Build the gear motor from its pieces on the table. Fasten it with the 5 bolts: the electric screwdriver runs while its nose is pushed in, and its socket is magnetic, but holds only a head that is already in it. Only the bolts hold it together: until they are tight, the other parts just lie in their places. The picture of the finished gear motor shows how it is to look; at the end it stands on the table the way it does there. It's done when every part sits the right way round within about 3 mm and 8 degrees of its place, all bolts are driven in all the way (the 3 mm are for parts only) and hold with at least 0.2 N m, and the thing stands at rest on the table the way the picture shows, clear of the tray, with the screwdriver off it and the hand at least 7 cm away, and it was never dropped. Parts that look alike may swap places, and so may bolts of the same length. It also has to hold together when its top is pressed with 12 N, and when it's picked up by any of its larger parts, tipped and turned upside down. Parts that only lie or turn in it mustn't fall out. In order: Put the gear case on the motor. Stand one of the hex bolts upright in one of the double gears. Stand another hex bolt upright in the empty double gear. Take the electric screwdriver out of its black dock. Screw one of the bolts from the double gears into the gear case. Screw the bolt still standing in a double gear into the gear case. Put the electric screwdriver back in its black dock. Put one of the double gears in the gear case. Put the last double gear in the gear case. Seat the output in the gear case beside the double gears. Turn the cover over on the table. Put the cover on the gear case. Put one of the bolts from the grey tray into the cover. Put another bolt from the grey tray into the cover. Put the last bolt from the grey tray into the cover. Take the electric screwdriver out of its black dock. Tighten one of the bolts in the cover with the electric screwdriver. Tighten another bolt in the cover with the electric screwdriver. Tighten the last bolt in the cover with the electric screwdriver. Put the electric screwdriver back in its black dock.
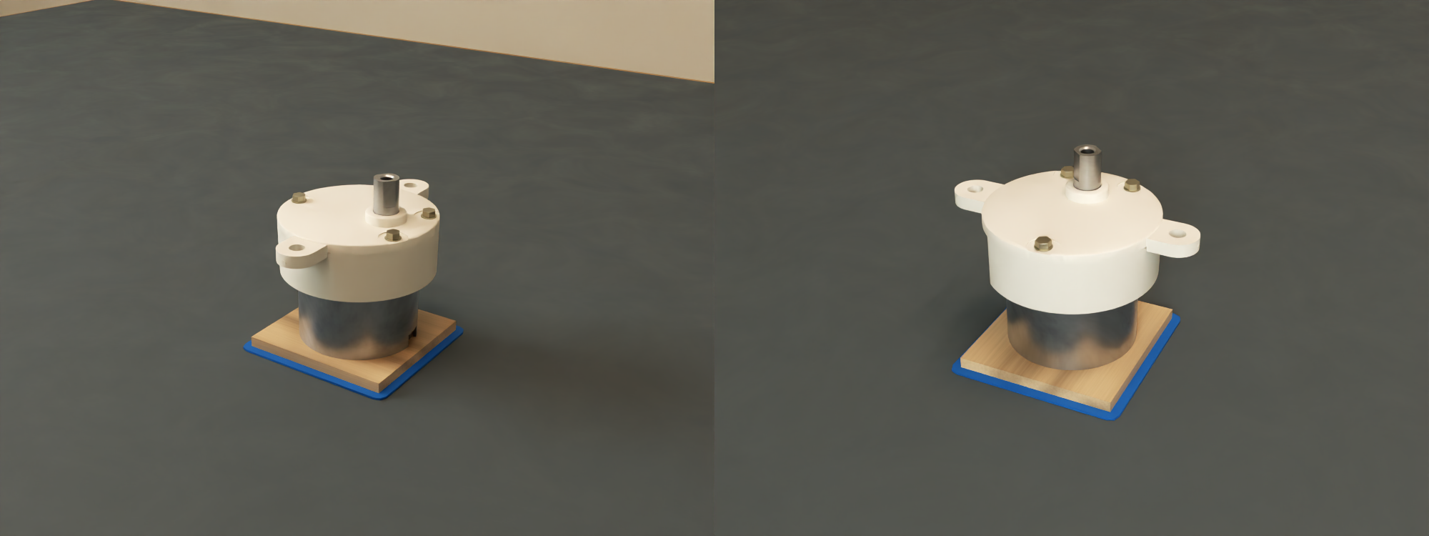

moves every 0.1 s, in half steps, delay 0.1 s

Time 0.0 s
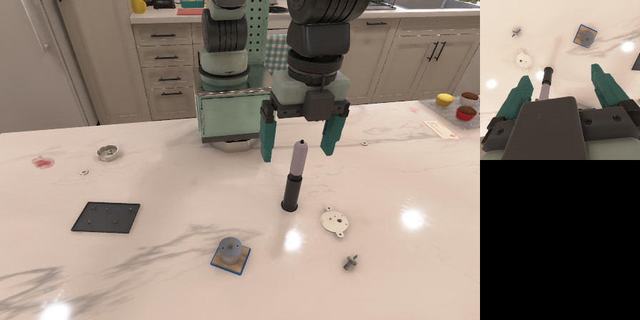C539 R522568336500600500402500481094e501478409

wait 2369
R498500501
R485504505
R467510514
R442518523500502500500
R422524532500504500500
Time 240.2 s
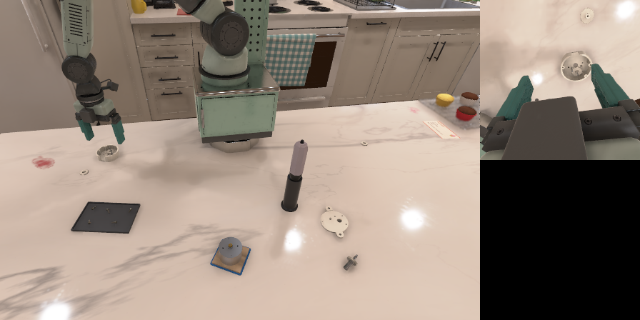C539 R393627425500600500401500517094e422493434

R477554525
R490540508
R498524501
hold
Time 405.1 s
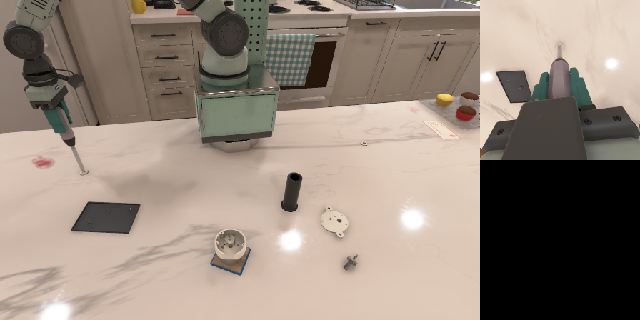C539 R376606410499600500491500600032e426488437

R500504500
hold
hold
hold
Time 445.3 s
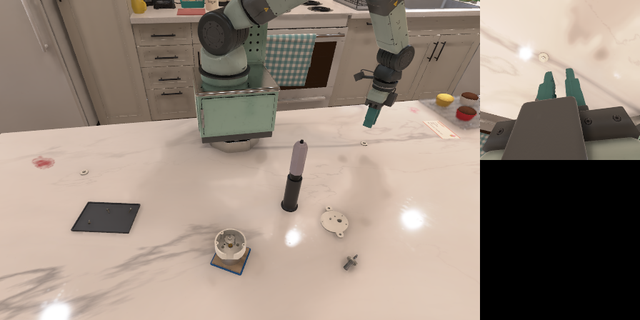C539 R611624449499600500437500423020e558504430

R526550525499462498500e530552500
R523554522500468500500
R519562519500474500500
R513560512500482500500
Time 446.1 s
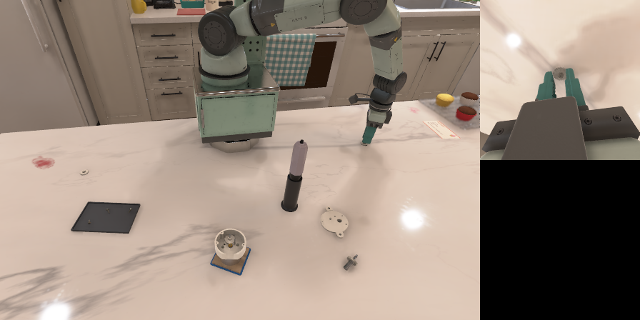C539 R617644456500600500464500407020e569524432

hold
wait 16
R500502500
R502508499
R502514499
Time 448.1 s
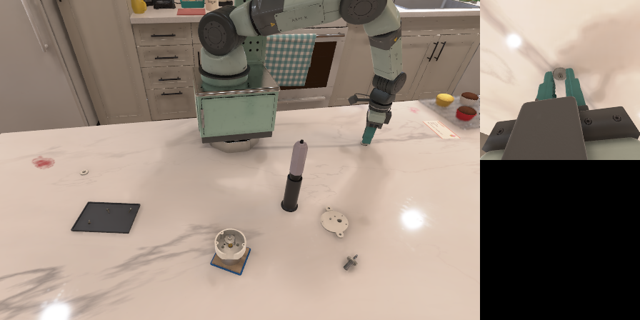C539 R617644456500600500464500407020e569524432

R500514500
R500510500
R500506500
R500504500
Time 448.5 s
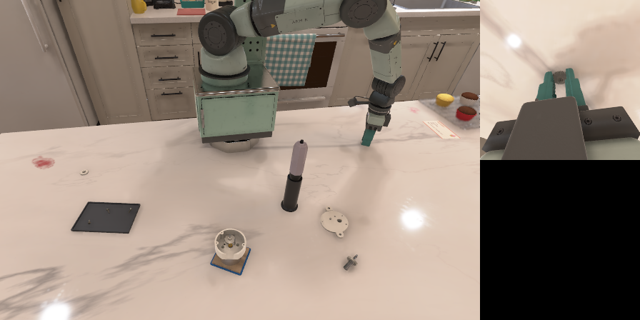C539 R617647455500600500464500407020e569526432

hold
hold
R500500500500500500480
hold
hold
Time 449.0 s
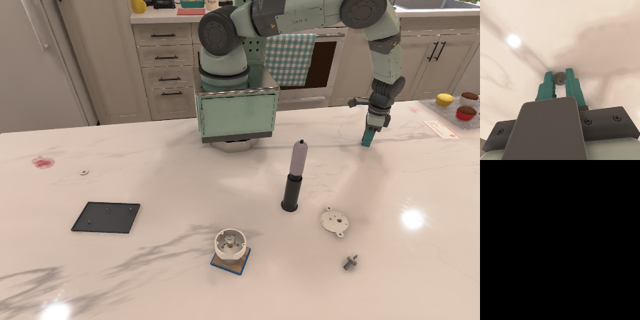C539 R617647455500600500464500407020e569526432

hold
hold
hold
hold
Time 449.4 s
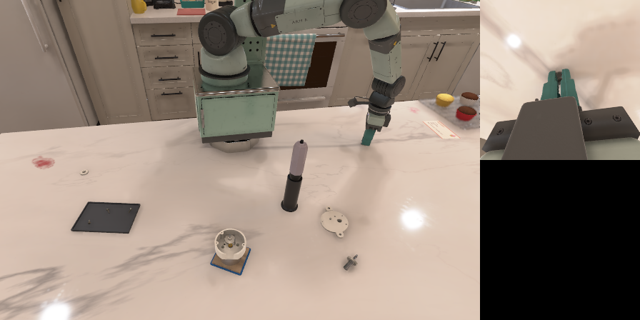C539 R617647455500600500464500407009e569526432

hold
hold
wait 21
R500496500
R499478498
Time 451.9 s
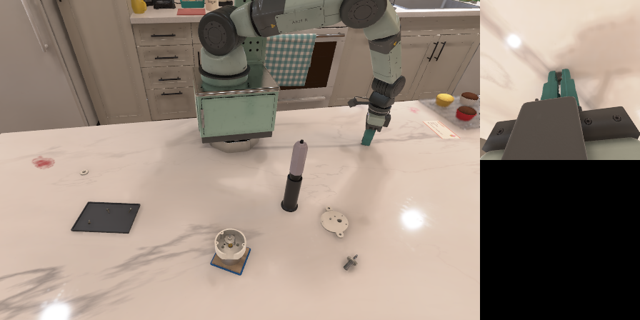C539 R617646455500600500464500407009e569526432

R496460484500506500500
R491454457500516500500
R487458435500526500500
R484466431501534502500
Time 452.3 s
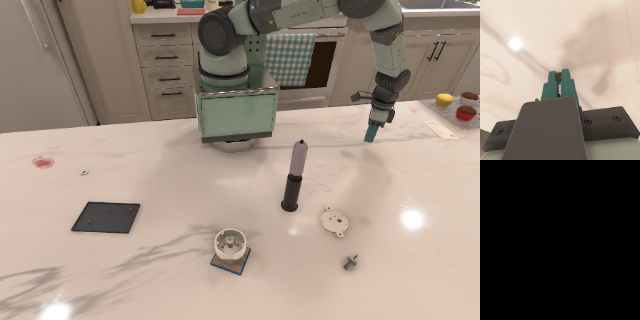C539 R616639449501600500457500410009e566520429

R486476437501536502500
R485482440498538501500
R483484440498538501500e475482473
R480484439500538500500
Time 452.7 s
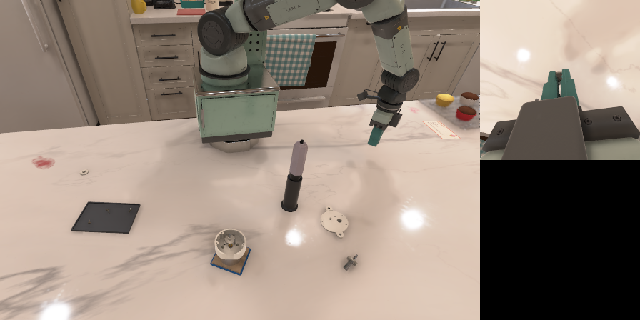C539 R613633435500600500433500425009e561514423

R480486439500538500500
R478488438500540500500
R476488439500540500500
R475488437500540500500
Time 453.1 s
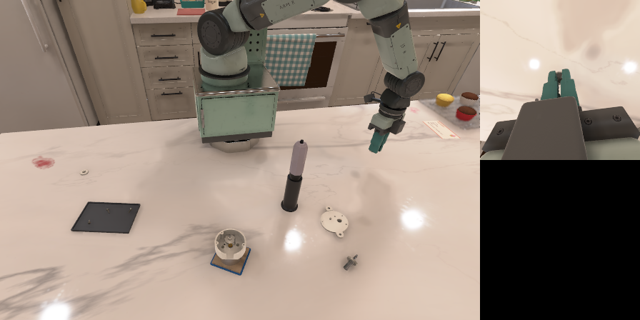C539 R608631422500600500415500448009e555511417

R474490439500538500500
R471490438500538500500
R473488442500538500500
R470490441498540501500
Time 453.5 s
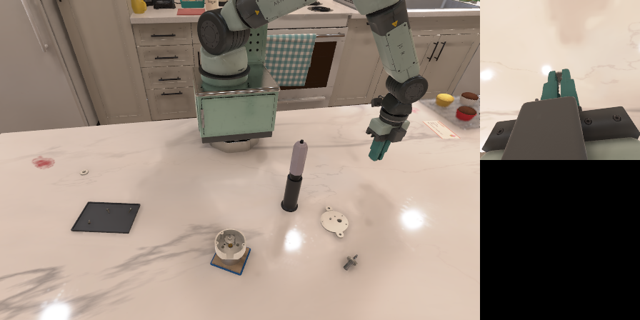C539 R602628409500600500403500474009e550507413

R467492444499538503500
R465492445500540500500
R465492445500540500500
R463492445500538500500
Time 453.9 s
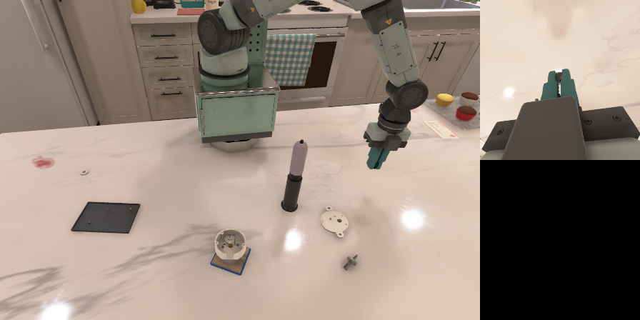C539 R594626395499600500400499508009e544504409

R463492445500538500500
R461492446500538500500
R458492449498538501500e472492480
R456494450498540501500
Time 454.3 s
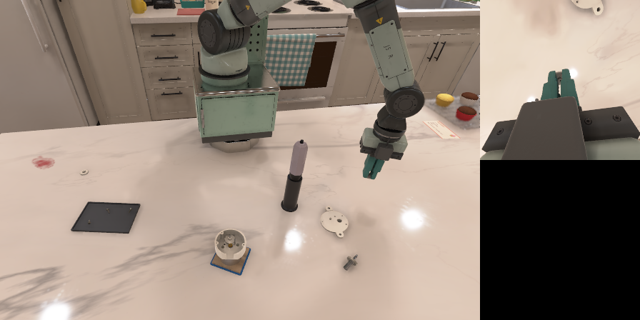C539 R586624384499600499407500536009e538502405

R455496452500538500500
R453496453500538500500
R454496455500538500500
R452496456500540500500
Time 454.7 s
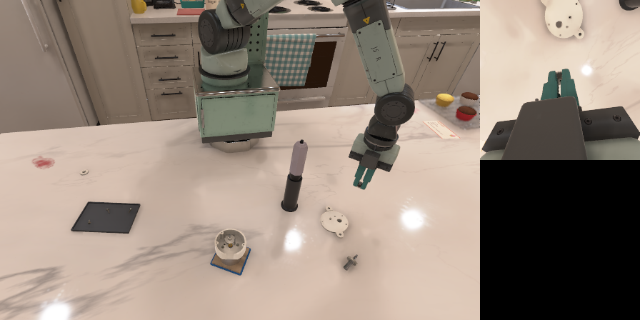C539 R576623374499600500421500561009e533501401

R448496457500540500500
R447494459498538501500
R448496461498538501500
R446498462500540500500
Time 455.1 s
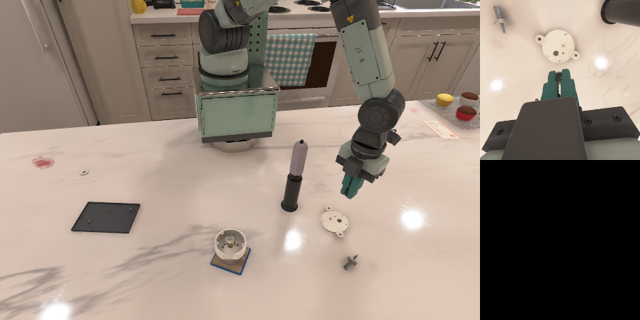C539 R566622366499600499439500579009e529500400

R444498463500540500500
R442496463500538500500
R443498465500538500500
R444500469498538501500
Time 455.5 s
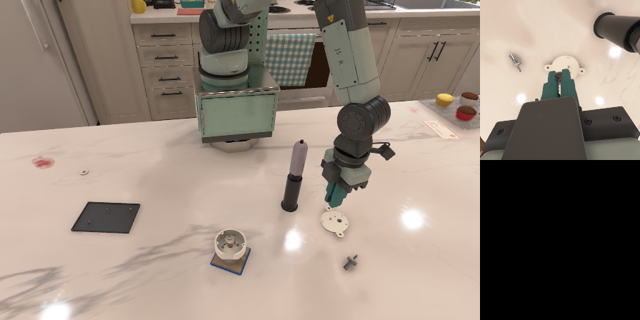C539 R554622358499600500465500594009e524498397

R440500470498540501500
R439498471500538500500
R439500473500538500500
R440500475498538501500e468498488
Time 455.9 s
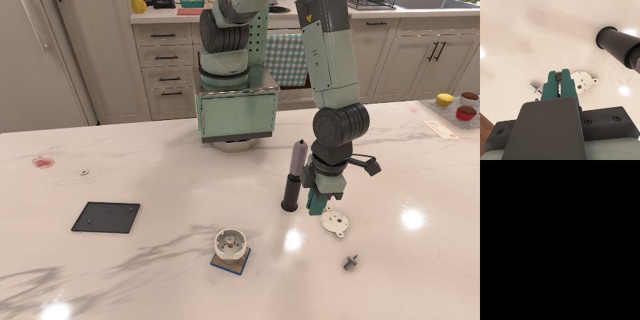C539 R541622351499600500493500600009e519498395

R436500476498540501500
R435500479499540498500
R434502481499538498500
R438502480500538500500
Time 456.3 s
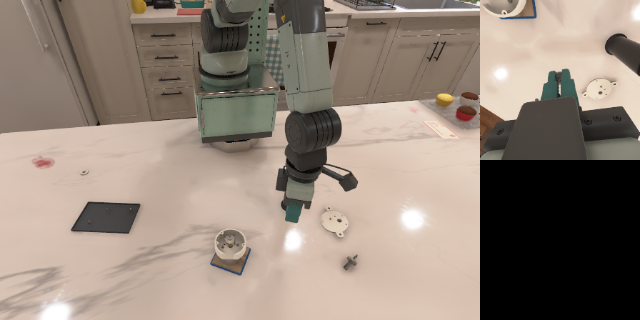C539 R527622347499600499523501597009e512497393

R436504481500540500500
R436504483498538501500
R433506484498538501500
R429508485500538500500
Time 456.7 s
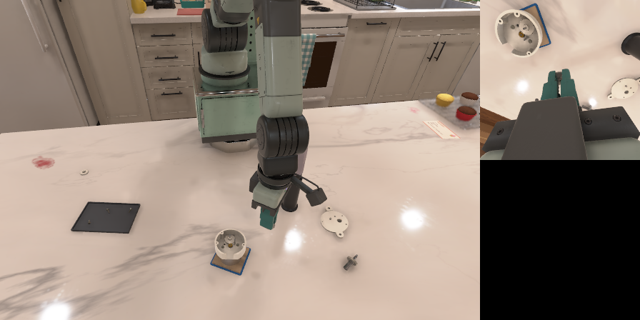C539 R512623342499600499553502585009e506498390

R425512487500534500500
R432516488500522500500
R448520491500512500500
R471526496
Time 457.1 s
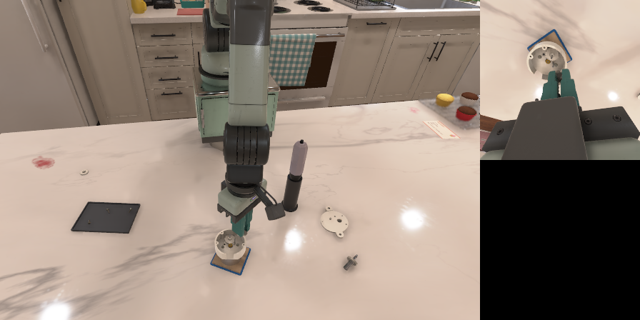C539 R499626340499600499567502574009e500499388

R491524499
R498514501
hold
R500500500
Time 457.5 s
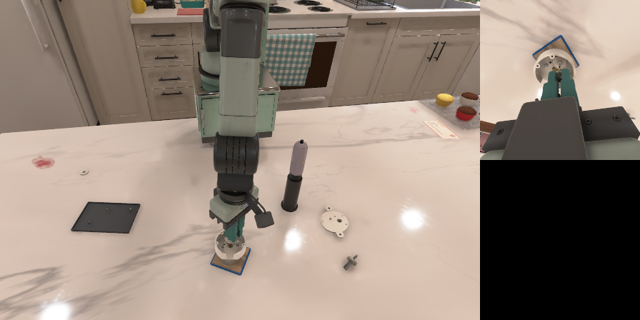C539 R496630340499600499568502574009e498502385

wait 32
R500502500
R501504502
R501506502
R500506500
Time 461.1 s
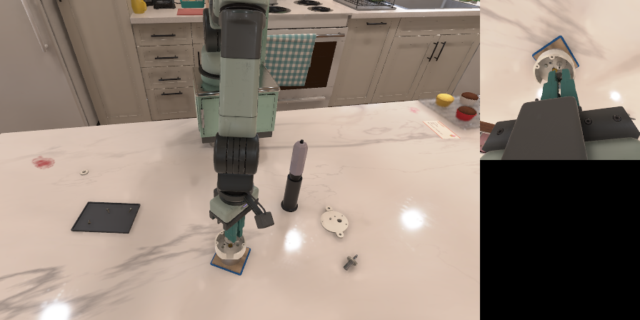C539 R496630340499600499568502574009e498503385

R500504500
R500504500
R500504500
R500504500
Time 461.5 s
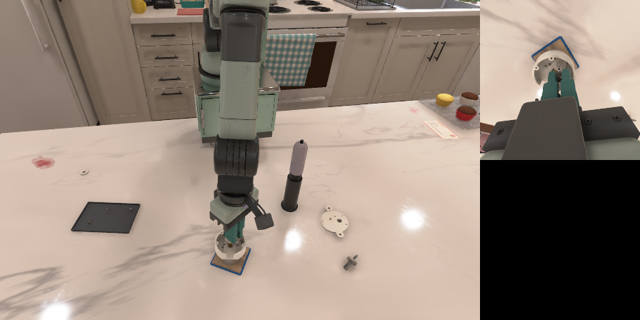C539 R496631340499600499568502574009e498504384

hold
R500502500
hold
hold
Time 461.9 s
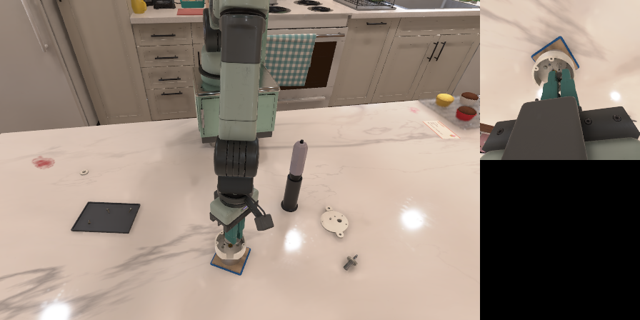C539 R496632340499600499568502574009e498504384

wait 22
R500504500
R502508499
R502510499
R500508500
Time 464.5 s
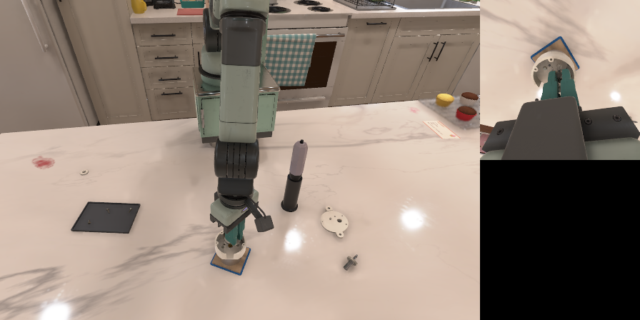C539 R497633340498600499568502574009e498505384

R500508500
R500510500
R500508500
R500504500500500500515
